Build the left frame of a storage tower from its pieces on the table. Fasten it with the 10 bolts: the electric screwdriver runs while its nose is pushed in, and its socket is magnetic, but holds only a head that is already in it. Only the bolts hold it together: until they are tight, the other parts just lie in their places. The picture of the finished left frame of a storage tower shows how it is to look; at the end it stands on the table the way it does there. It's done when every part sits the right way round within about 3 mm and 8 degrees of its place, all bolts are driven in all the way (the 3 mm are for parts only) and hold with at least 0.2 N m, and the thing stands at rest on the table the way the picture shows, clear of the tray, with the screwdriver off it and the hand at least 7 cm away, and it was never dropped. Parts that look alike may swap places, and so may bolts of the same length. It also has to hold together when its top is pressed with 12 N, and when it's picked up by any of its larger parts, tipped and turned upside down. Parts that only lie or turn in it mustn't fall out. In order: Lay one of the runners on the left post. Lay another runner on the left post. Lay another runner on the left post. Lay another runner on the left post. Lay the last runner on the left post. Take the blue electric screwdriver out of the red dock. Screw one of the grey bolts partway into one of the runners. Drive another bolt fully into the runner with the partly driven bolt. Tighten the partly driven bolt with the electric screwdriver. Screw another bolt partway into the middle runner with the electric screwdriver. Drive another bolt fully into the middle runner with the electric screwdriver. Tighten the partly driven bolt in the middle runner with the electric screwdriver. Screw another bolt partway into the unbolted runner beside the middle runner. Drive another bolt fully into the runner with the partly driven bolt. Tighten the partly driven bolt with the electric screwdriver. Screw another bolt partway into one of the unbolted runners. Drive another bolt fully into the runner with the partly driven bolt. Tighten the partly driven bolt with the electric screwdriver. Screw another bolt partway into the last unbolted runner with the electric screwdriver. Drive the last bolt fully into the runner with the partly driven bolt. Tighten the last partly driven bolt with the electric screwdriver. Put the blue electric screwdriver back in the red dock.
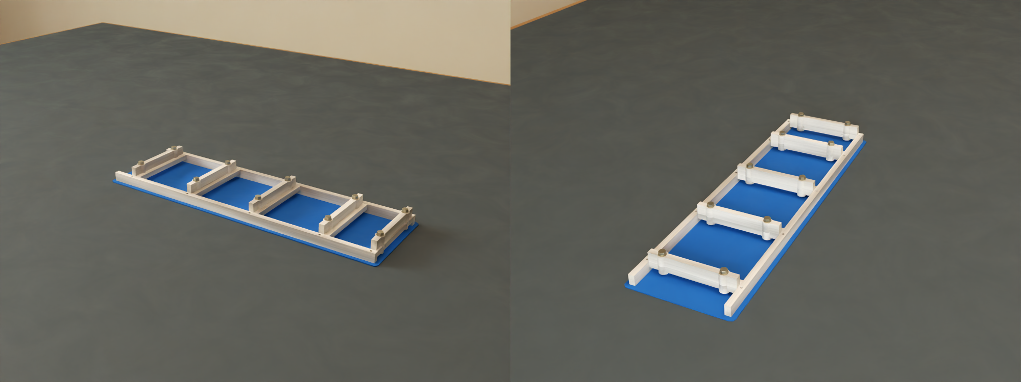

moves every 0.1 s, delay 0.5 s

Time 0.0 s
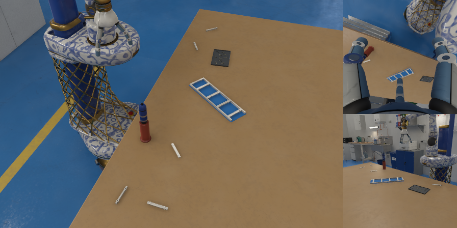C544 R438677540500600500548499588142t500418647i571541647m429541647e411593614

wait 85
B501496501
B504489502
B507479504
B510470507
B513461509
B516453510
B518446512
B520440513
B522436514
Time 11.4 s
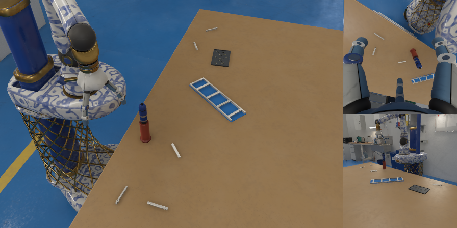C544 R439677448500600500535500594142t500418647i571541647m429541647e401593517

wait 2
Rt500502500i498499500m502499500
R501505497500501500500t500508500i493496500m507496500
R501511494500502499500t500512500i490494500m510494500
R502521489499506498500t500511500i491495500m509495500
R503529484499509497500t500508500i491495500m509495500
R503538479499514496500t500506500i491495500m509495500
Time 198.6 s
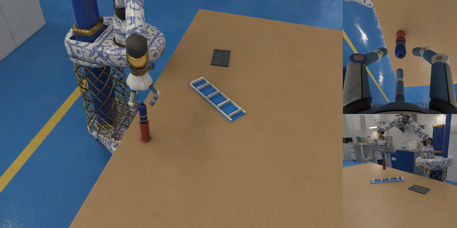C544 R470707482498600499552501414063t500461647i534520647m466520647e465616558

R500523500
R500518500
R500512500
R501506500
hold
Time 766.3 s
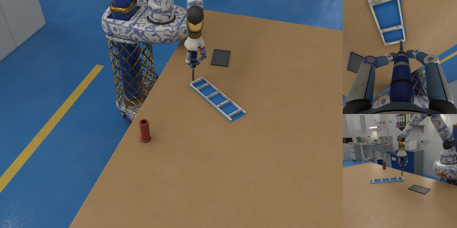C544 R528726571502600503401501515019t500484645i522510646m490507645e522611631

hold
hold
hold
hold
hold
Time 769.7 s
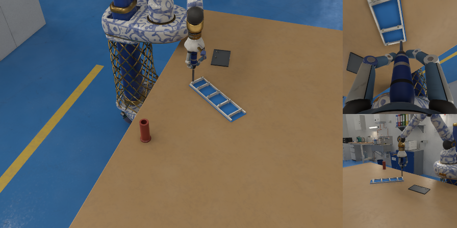C544 R528727571502600503401501515019t500484645i522510646m490508645e522611631

hold
hold
R500508500
hold
hold
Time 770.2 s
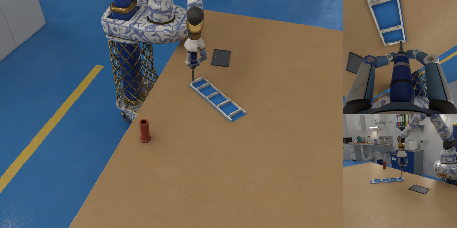C544 R528727571502600503401501515019t500484645i522510646m490507645e522611630

hold
hold
R501508501
hold
hold
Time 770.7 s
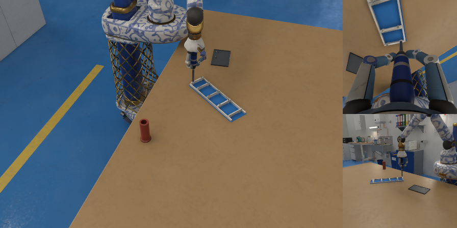C544 R528728571502600503401501515019t500484645i521510646m489507645e522611630

Rm528478473
hold
R500508498
hold
hold
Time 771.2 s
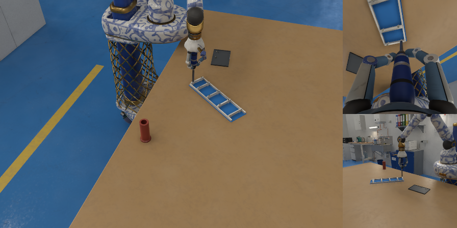C544 R529728572502600503401501515020t500484645i525506646m493510644e523611630

hold
hold
hold
hold
hold
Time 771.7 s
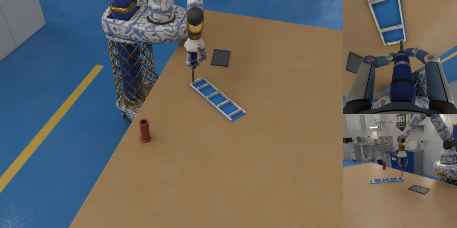C544 R528728572502600503401501515019t500484645i525507646m493509644e523611630

hold
Re514507501
hold
R501508499
hold
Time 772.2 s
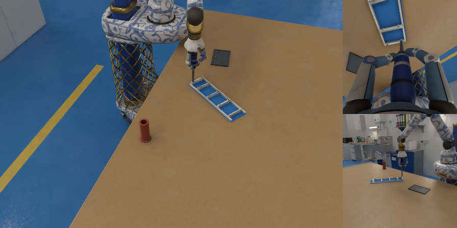C544 R528728572502600503401501515019t500484645i525507646m493509644e523611630

hold
hold
hold
Rt500515492i476490489m516488488
Rt500501500i499500500m501500500
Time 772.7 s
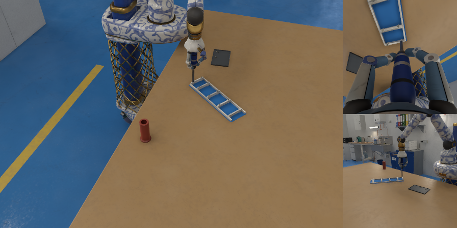C544 R529728572502600503401501515019t500484645i525507646m493509644e526612631

Rt500499500i501500500m500501500
Rt500499500i501500500m500501500
Rt500498500i501500500m499500500
R500508500t500498500i502501500m499501500
Rt500493500i504505500m489504500
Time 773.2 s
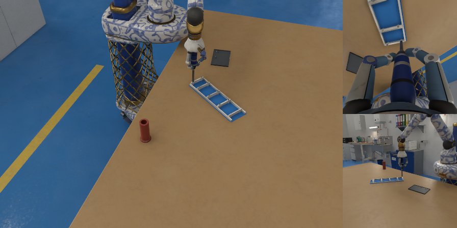C544 R528728572502600503401501515020t500484645i525507646m492509644e526612631

Rt500491500i502506500m485505500
Rt500494501i499505500m488503501
Ri496502500m495501501
R500507500500500500500i496500500
R500505499498500501500i497499500
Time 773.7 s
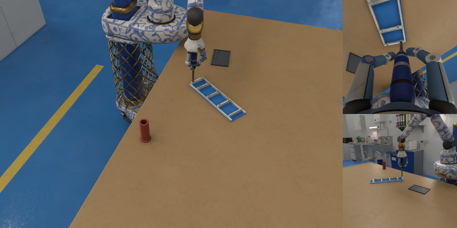C544 R528728571502600502401501515026t500480646i527509646m489511646e526612631

R500504498497500501500t500505500i496498500m503497500
R501504499i496498500
Rt500505500i496498500m504497500
Rt500505500i496498500m504498500
Rt500505500i496498500m504498500
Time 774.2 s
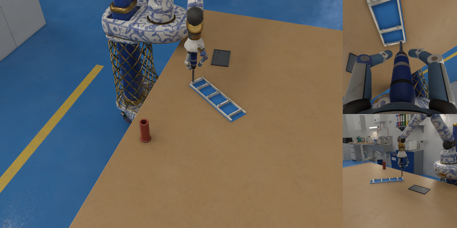C544 R528728571502600502401502515041t500472646i526514646m476515646e526612631

Rt500505500i499500500m504498500
Rt500499500m504498500
Rm504498500
R500502500m504497500
R500499500t500513495i485491493m513492493
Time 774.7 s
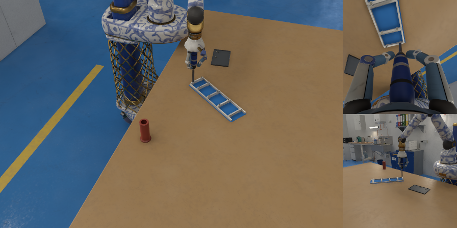C544 R528728571501600499401501515029t500479646i521512647m480511646e526612632

R500497500t500525487i472484482m526485481
Rt500532481i463479471m535480469
R500500499t500530481
hold
hold
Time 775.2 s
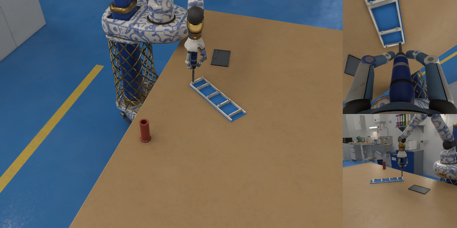C544 R528728571501600499401501515026t500479647i521512647m484509647e526612633

hold
hold
hold
R504501501500500504500
R509501501499500509500
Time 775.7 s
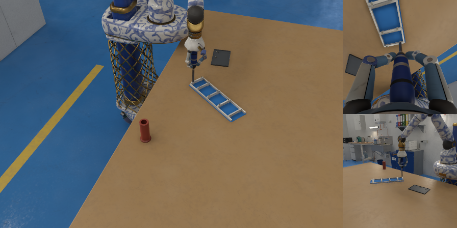C544 R528727571501600499401501515021t500483646i518512646m486508646e526611633

R515502502499500515500m534481471
R519503502498500518500
R521504502498500520500
R522504502498500521500
R522505502498500521500
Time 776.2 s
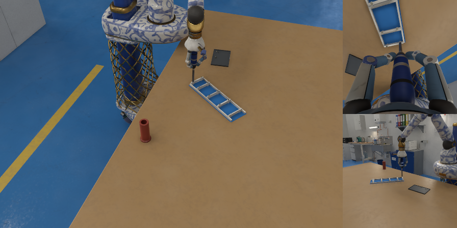C544 R529727571500600499401500515021t500483646i518512646m486508646e527612633

R521505502498500521500
R514503501499500514500i465478472
R506501501500500506500
R500499500500500501500
hold
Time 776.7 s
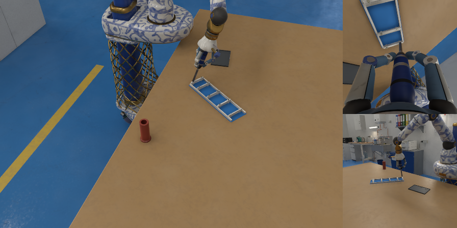C544 R537728571469595498406470516021t500483646i518512646m486508646e545623639

R500500500
hold
hold
hold
hold
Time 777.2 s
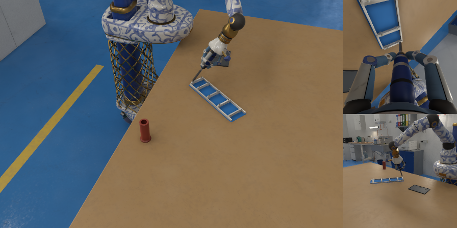C544 R543729572451587497414452516020t500483646i519512646m486508646e555634642

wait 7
R500498500
R500494500
R500491500e502494502
R500492500m534482471
hold
hold
hold
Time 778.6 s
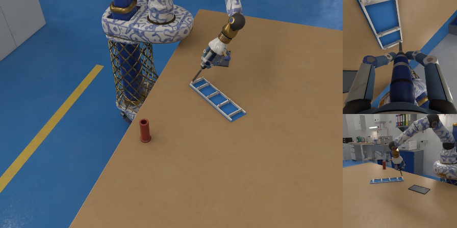C544 R543730571451587497414452516020t500483646i519512646m486508646e555634642

hold
hold
Ri464479471
hold
hold
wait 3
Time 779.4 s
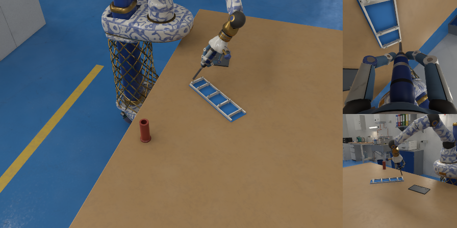C544 R543727571451587497414452516021t500483646i519512646m486508646e556632642

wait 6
Rm533482472
hold
hold
hold
hold
R501498502500500499500
R501496504501499497500
R501493506502497492500
R499491507502496487500
R495490508503495482500
R491491509504493478500
R489493508504493477500
R489496507503493479500
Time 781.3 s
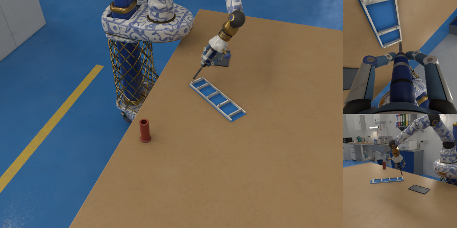C544 R543727572452588497413453515021t500483646i518512646m486508646e555631643

R492499505502495484500
R494501504501497489500i465478471
R497502502501498494500
R499502501
R500501500
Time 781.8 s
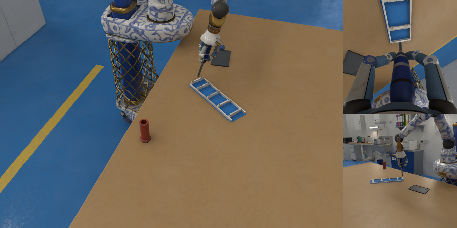C544 R541723576483599498401483504020t500483646i518512646m486508646e538613642

R500500500
hold
hold
hold
hold
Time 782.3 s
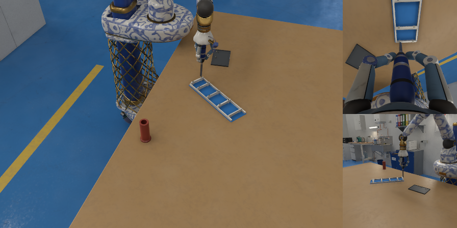C544 R539724578501600499400501498020t500483646i518512646m486508646e528608639

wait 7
Rt499529481
Rt499529481
Rt499529481 B501500500
Rt499529481 B502501500
Rt499529481 B502501500
Rt499529481
Rt499529481
Rt499529481
Rt499529481
Rt499529481
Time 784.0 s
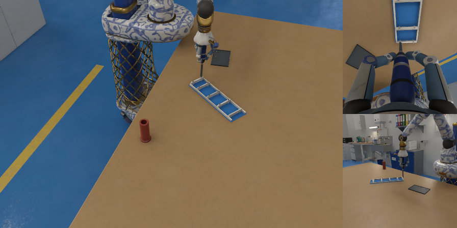C544 R540724578501600499400501498020t500483646i518512646m486509646e529608639

Rt499529481
Rt499529481
Rt499529481
Rt499529481
Rt499529481
Rt499529481m534483473
Rt499529481
Rt499529481
Rt499529481
Rt499529481
Rt499529481
Rt499529481
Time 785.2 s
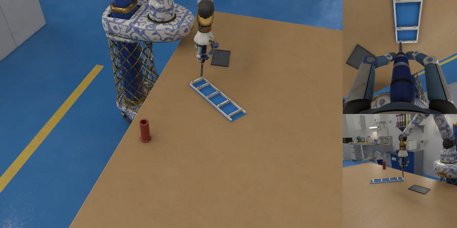C544 R540724578501600499400501498020t500483646i518512646m486509646e529608639

Rt499529481
Rt499529481
Rt499529481
R500500500t499529481
R500503500t499529481
R500505500t499529481i464478470m533482473e500506500
Rt499529481
Rt499529481
Rt499529481
Rt499529481
Rt499529481
Rt499529481
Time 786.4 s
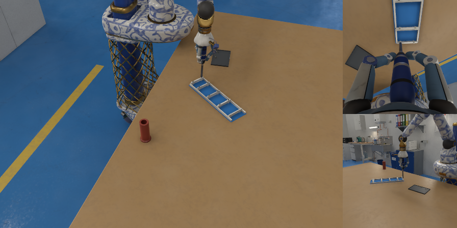C544 R540726578501600499400501498020t500483646i519512646m486509646e529609639

Rt499529481
Rt499529481
Rt499529481
Rt499529481
Rt499529481
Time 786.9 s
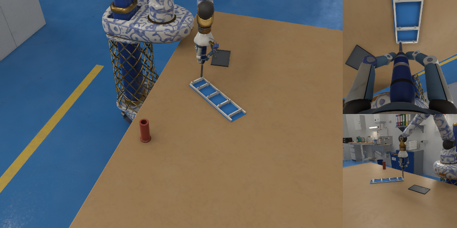C544 R540725578501600499400501498020t500483646i518512646m486509646e529609639

Rt499529481
Rt499529481
R500502500t499529481
R500504500t499529481
Rt499529481
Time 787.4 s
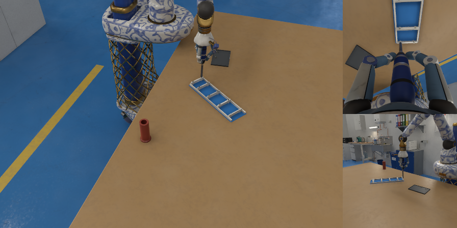C544 R540725578501600499400501498020t500483646i518512646m486509646e529609639

Rt499529481
Rt499529481
Rt499529481
Rt499529481
Rt499529481
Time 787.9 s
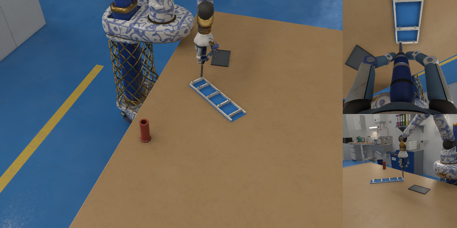C544 R540726578501600499400501498020t500483646i518512646m486509646e529609639

Rt499529481
Rt499529481
Rt499529481
Rt499529481
Rt499529481
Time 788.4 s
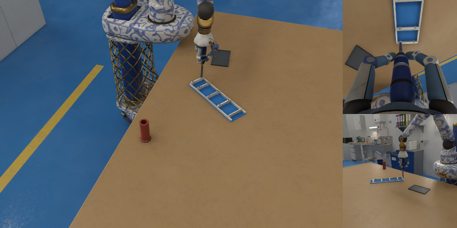C544 R540726578501600499400501498020t500483646i518512646m486509646e529610639

Rt499529481
Rt499529481
Rt499529481
Rt499529481
Rt499529481
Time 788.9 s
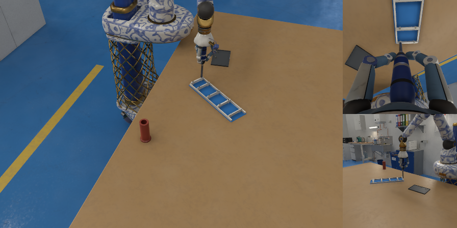C544 R540726578501600499400501498020t500483646i518512646m486509646e529610639

R500502500t499527484i467479474m531484477
Rt500513494i483489491m515492492
Rt500499500i500500501m500500501
Ri501500500m499500500
Rt500499499i501501499m499501499
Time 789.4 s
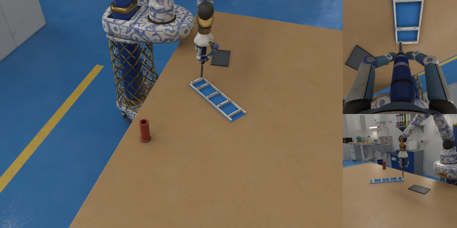C544 R540726578501600499400501498020t500483646i518512646m486509646e529610639

Rt500499499i501501499m499501499
Rt500497500i503501500m498502500
Rt500492500i506503500m492505500
Ri505502500m493504500
Rt500496500i502500500
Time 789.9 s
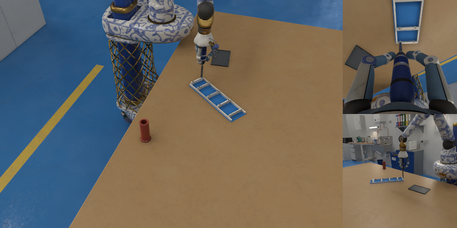C544 R540726578501600499400501498025t500481646i520513647m484509647e529610639

Ri499498500
hold
R499501501501500501500i500500501m500499500
Rt500503500i496498500m504497500
R499502500501500501500t500503501
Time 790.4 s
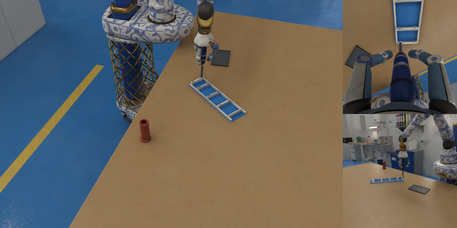C544 R540726578501600499400501498040t500473646i526516646m477514646e529610639

Rt500503501i495497500m504498500
Rt500504500i496498500m504498500
Rt500505500i496498500m504498500
Rt500505500i500500499m504497500
Rt500505500m504497500
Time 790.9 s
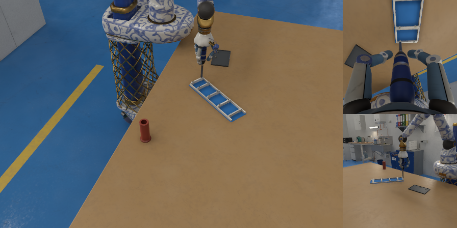C544 R540726578500600499400500498038t500473646i524514647m477513646e530610639

Rt500499500i501500500m504497500
R500501501m504498500
Rt500510496i489494496m510494495
R500501500t500523489i475485485m523486483
Rt500531481i464479473m534481470
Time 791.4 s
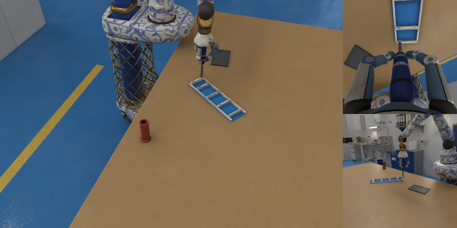C544 R539726578500600500400500498026t500479647i521512647m484509647e530610639

Rt500531480i464479472m534480469
R500501500t500530481
Rm533481470
hold
R500503500
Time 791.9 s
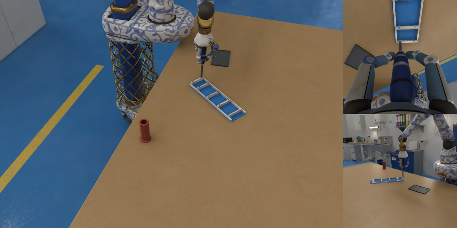C544 R540726579500600500400500498021t500481646i520512646m487507646e530610639

R500506500
R500507500
R500506500
R499506500
R499507500
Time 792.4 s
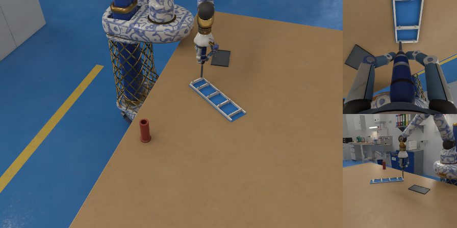C544 R540726579500600500400500498020t500482646i519512646m487508646e530610639

R500508500m533481471
hold
R500508500
hold
R500509500
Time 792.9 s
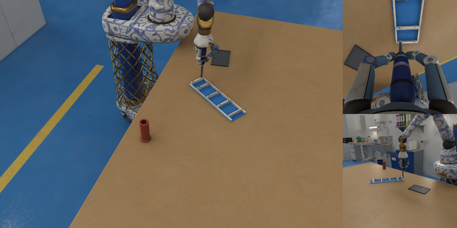C544 R540727579500600500400500498020t500482646i519512646m488508646e530610638

hold
hold
hold
hold
hold
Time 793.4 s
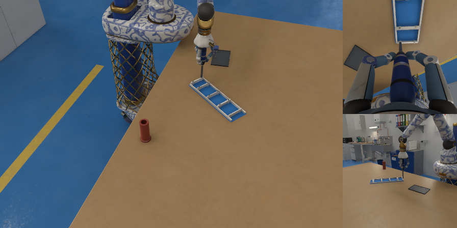C544 R540727579500600500400500498020t500482646i519512646m487508646e530610638

hold
hold
hold
R499509500
hold
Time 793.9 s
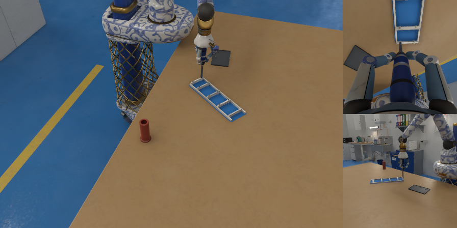C544 R540728579500600500400500498020t500482646i519512646m487508646e530611638

hold
R500508500
hold
R500509500
hold
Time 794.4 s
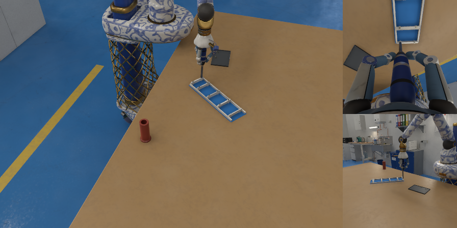C544 R540728579500600500400500498020t500482646i519512646m487508646e530611638

hold
hold
hold
R500508499
hold
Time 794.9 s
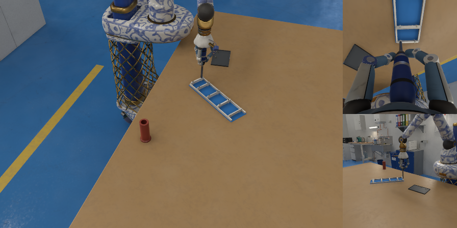C544 R539728579500600501400500497021t500483646i523507646m492511645e530611638

R500509499
hold
hold
hold
hold
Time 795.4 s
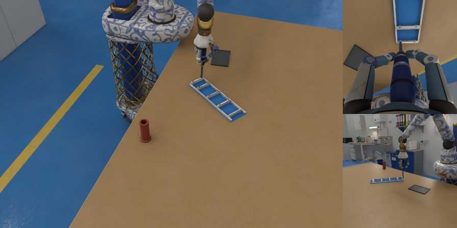C544 R540728579500600500400500498020t500482646i521510646m490509645e530611638

Re509506500
hold
hold
hold
hold
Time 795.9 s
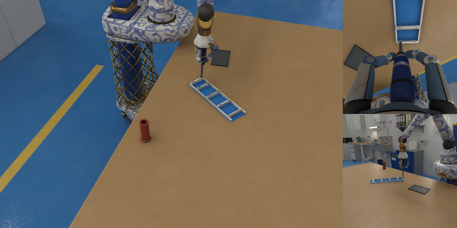C544 R540728579500600500400500498020t500482646i521510646m490509645e530611638

hold
hold
R500507499
R500503499
R499500499
